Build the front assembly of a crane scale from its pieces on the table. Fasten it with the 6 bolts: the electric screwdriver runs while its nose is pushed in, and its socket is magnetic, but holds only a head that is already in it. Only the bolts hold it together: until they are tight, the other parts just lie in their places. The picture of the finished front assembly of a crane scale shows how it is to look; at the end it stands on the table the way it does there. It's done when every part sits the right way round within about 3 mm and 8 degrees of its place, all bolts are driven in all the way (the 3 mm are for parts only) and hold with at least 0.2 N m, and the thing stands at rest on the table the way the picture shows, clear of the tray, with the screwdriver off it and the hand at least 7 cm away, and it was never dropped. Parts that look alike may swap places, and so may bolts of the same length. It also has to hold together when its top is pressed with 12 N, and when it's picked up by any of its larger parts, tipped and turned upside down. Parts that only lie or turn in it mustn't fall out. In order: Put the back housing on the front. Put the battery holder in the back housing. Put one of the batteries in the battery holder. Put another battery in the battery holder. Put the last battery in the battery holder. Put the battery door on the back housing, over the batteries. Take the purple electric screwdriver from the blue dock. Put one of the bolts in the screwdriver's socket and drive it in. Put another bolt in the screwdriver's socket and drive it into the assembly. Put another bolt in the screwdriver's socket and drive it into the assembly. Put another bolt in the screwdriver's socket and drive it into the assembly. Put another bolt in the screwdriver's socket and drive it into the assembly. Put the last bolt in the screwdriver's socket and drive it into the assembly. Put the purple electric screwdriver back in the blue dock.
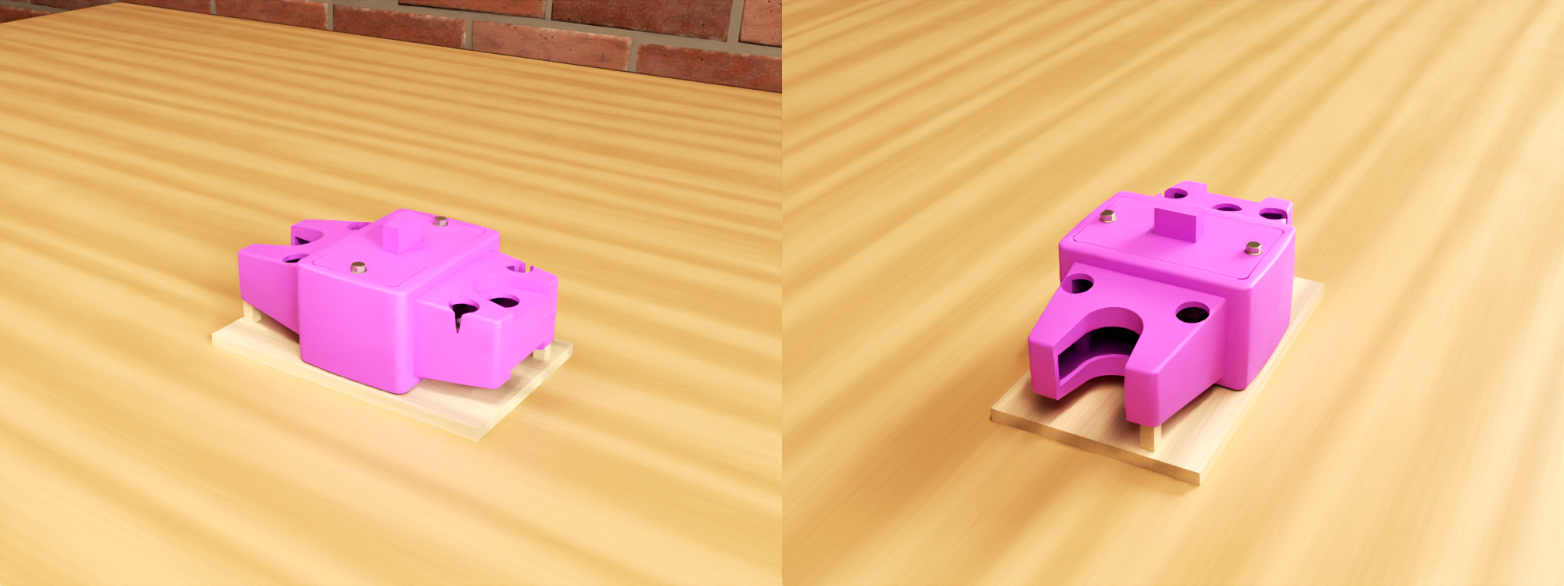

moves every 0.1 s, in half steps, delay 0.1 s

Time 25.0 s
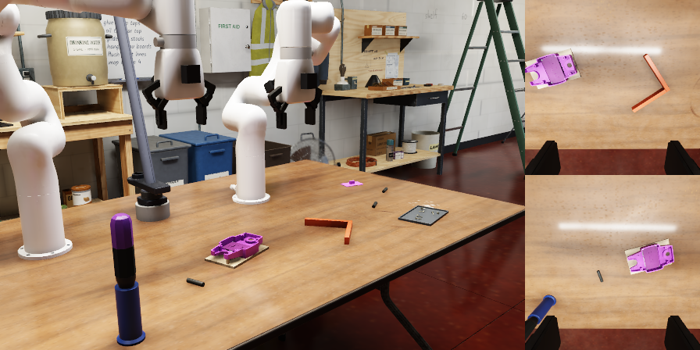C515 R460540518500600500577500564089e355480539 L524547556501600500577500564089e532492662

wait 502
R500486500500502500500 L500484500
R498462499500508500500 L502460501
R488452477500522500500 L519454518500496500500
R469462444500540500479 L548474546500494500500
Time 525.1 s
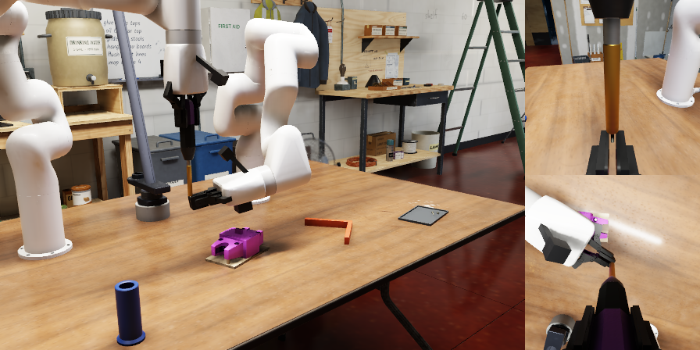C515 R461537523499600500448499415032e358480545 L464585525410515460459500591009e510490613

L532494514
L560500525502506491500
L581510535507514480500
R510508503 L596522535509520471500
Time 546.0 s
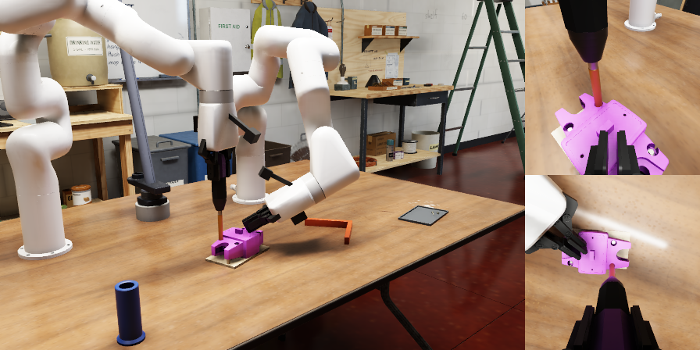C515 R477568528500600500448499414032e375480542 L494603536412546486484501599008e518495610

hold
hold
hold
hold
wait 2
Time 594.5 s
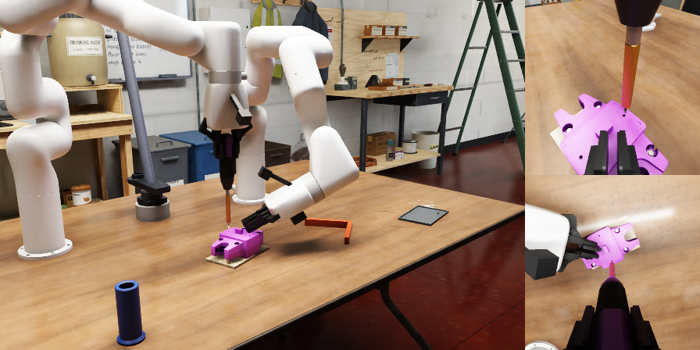C515 R481559537499600501412499452032e377480543 L494603536412546486485501599008e513495607

R500506500
R500506500
R500504500
R502502501
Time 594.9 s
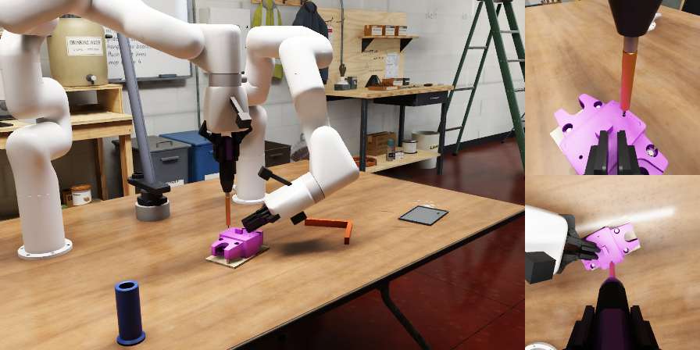C515 R481560537499600501412499452032e377480543 L494603536412546486485501599008e513495607

R500504500
R500504500
R500502500
R500498500
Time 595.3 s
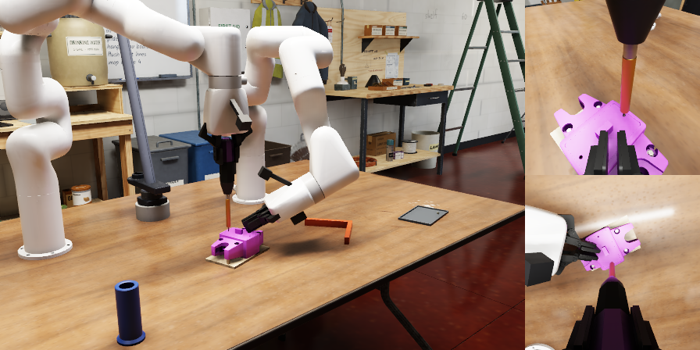C515 R482561537499600501412499452032e377480543 L494603536412546486485501599008e513495607

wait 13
R500500500
R500504500
R500506500
R498508499
R496510499
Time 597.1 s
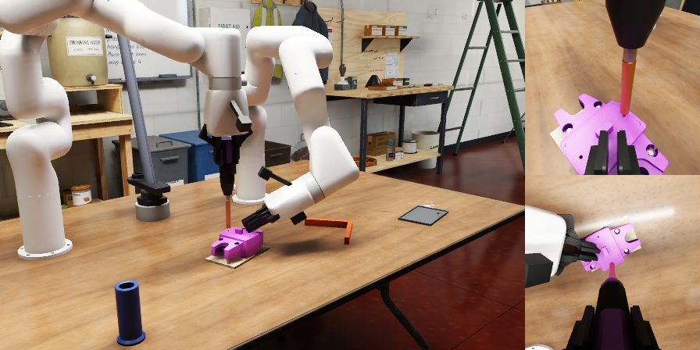C515 R482562537499600501412499452032e377480543 L494603536412546486485501599008e513495607

R493514499
R494516500
hold
hold
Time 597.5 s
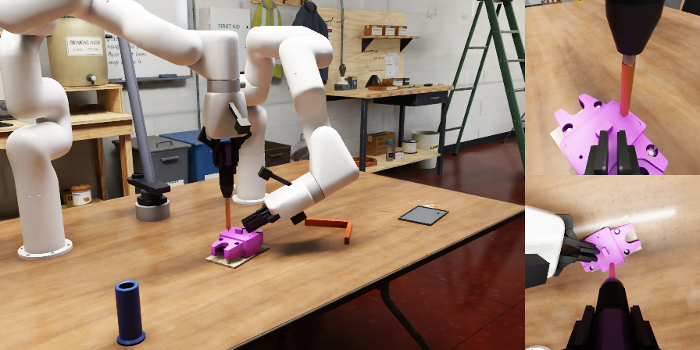C515 R481563537500600501412500452032e377480543 L494603536412546486485501599008e513495607

hold
hold
R497512500
hold
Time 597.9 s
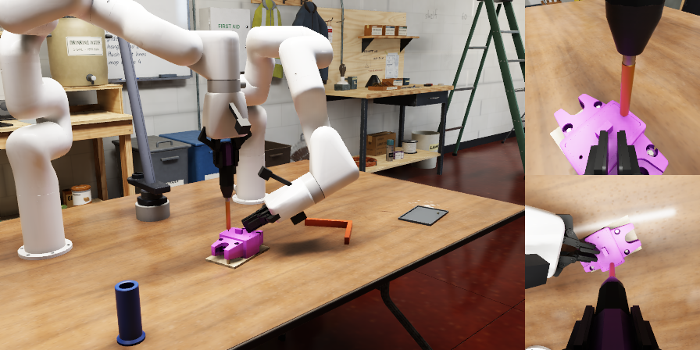C515 R481564537500600501412500452032e377480543 L494603536412546486485501599008e513495607

hold
hold
hold
hold
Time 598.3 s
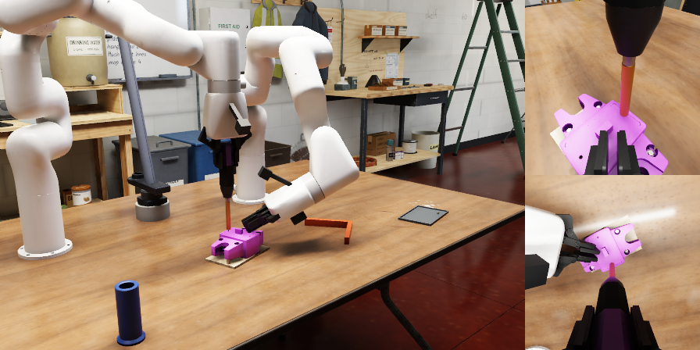C515 R481564537500600501412500452032e377480543 L494603536412546486485501599008e513495607

hold
R497512500
hold
hold
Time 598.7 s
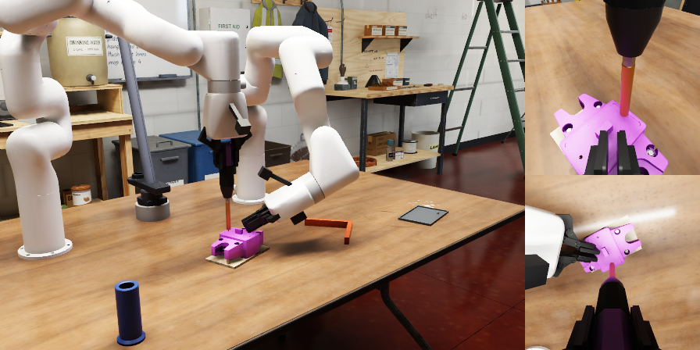C515 R481564537500600501412500452032e377480543 L494603536412546486485501599008e513495607

hold
hold
hold
hold
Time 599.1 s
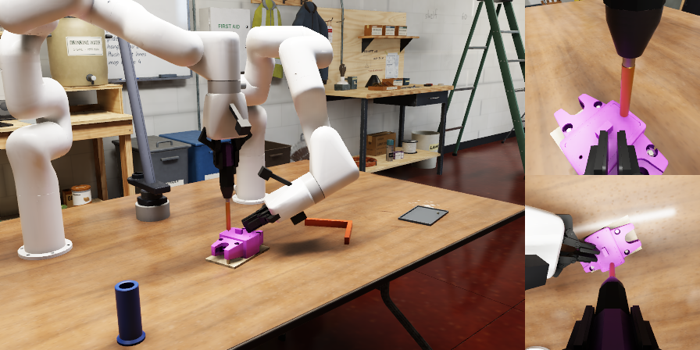C515 R481564537500600501412500452032e377480543 L494603536412546486485501599008e513495607

hold
R496510502
hold
hold
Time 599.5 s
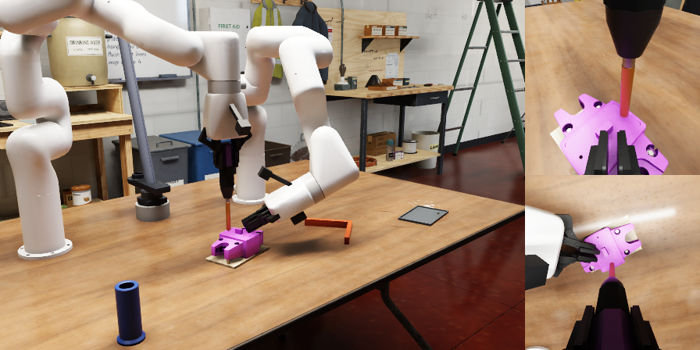C515 R481564537500600501412500452032e377480543 L494603536412546486485501599008e513495607

hold
hold
R496512502
hold
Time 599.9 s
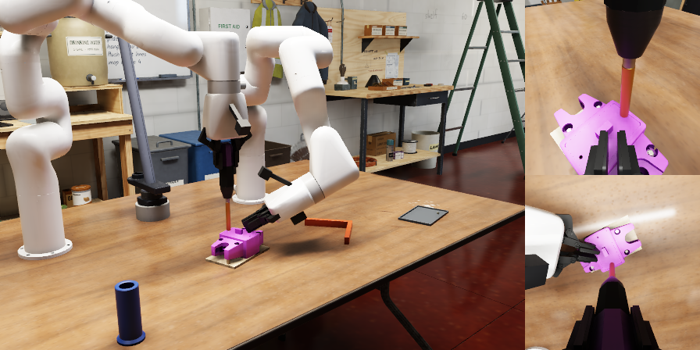C515 R481564537500600501412500452032e377480543 L494603536412546486485501599008e513495607

hold
R497512500
hold
L500516506
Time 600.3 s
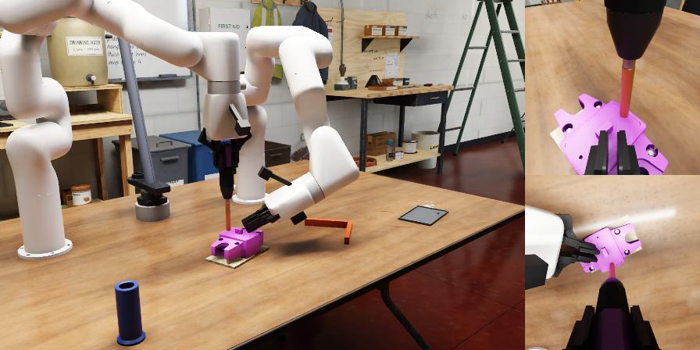C515 R481564537500600500412500452032e377480543 L494603536412546486485501599008e513495607

hold
hold
hold
hold
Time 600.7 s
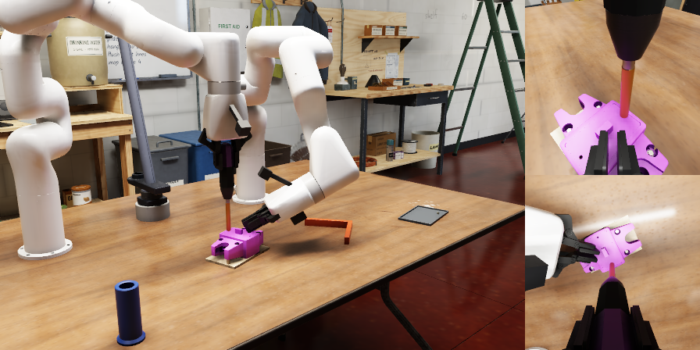C515 R481564537500600501412500452032e377480543 L494603536412546486485501599008e513495607

hold
hold
hold
hold
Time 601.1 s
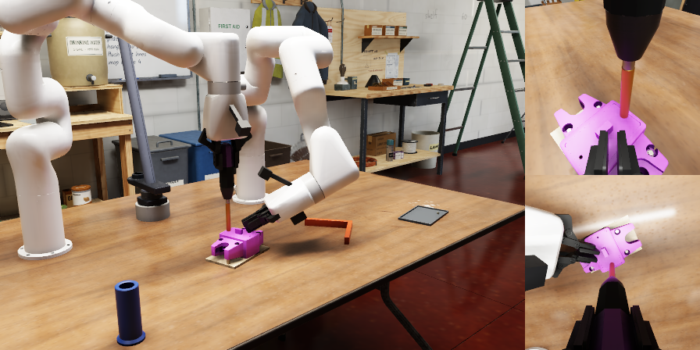C515 R481565537500600501412500452032e377480543 L494603536412546486484501599008e513495607

R497512500
hold
hold
hold
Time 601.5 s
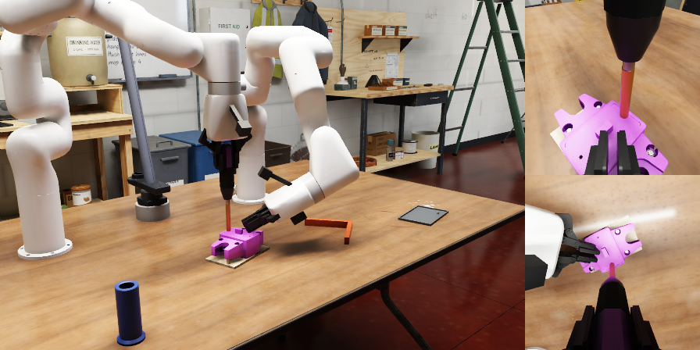C515 R481565537500600501413500451032e377480543 L494603536412546486484501599008e513495607

R494512500
hold
hold
R497512500
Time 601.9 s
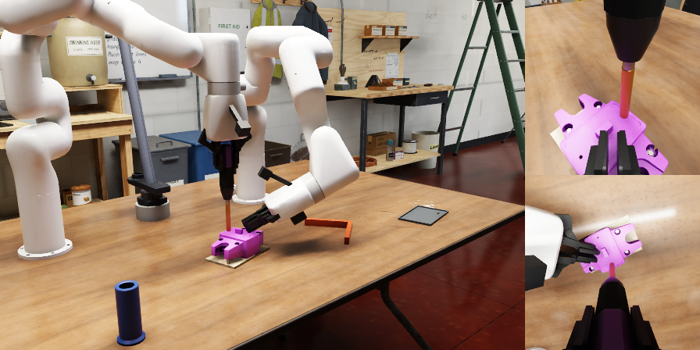C515 R481565537500600501412500452032e377480543 L494603536412546486484501599008e513495607

R497510500
R498504499
R500498500
hold
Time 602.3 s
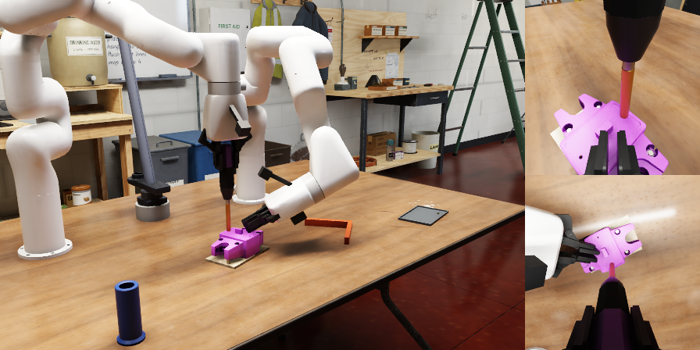C515 R481565537500600501412500452032e377480543 L494603536412546486484501599008e513495607

R500502500
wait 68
R500500500
R500496500
R502488501
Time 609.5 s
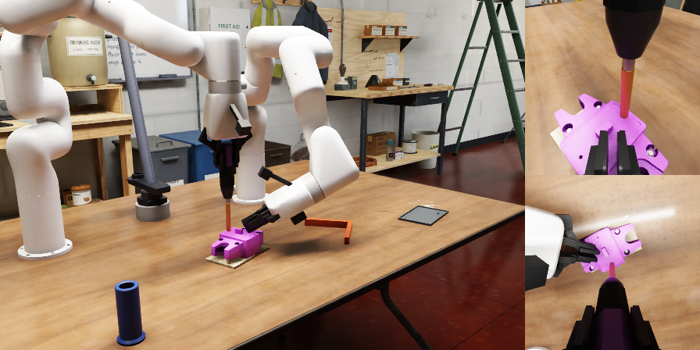C515 R481564537499600501412500452032e377480543 L494603536412546486484501599008e513495607

R502478501 L500514506
R502468501 L502510504
R503458500 L500504503
R501456498 L500496503
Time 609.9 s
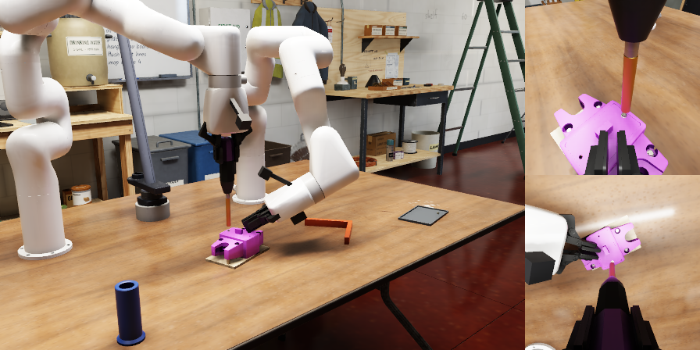C515 R481560537499600501412499452032e377480543 L494603536413546486484501599008e513495607

R500438494 L506482502
R495422485 L520466504504498498500
R487418468 L544456506508496494500
R476428445 L574458521520490486500
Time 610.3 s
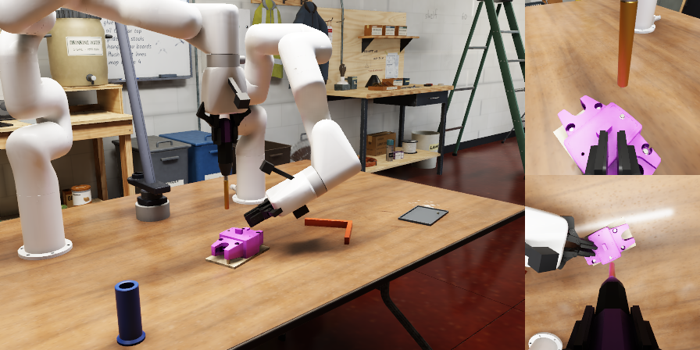C515 R481547535499600501412500452032e375480543 L497598536413548486483499599008e512493609

R466440429 L595464531528484479500
R464452425 L603478540535480474500
R466462432497500500500 L603494548537476471500
R473472445 L603502551536474470500
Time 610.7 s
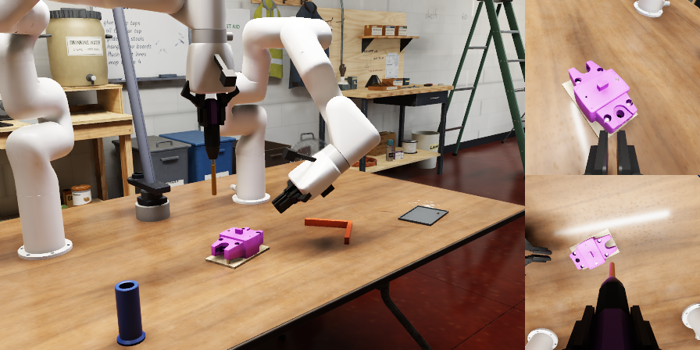C515 R474536521499600501412500452032e371479543 L516592543424563487470482594008e511489617

R483482465 L604508554536470470500
R492490485 L602508556534468469500
L604506554532468469500
R500498500 L601508554529468469500
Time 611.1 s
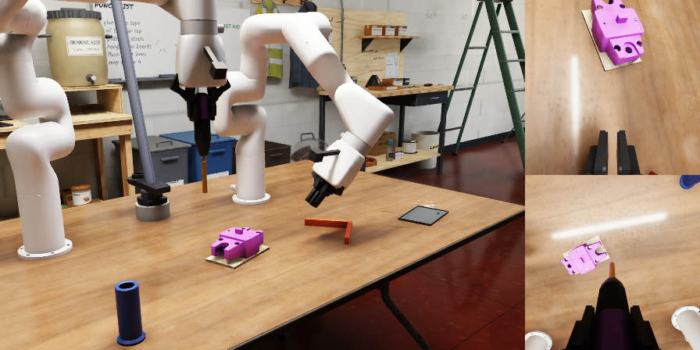C515 R471533515499600500412499452032e369479543 L537593555442581490445470578008e510486623

L601508554526468470500
L607508557523468470500
L605508555520470473500
L602510553516470475500e504502495
